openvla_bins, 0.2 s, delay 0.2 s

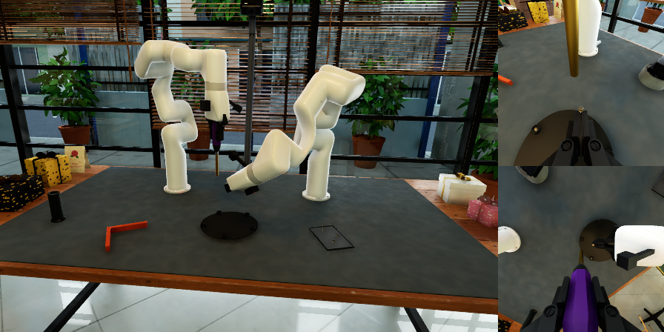R -117 -119 1083, -2 96 29, 62 24 -75, 29. L -67 76 1100, -60 33 73, 70 -22 68, 2. Camera 528, 2 -96 -29

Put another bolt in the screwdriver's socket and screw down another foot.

128 128 128 128 128 128 1 123 124 132 128 128 128 0
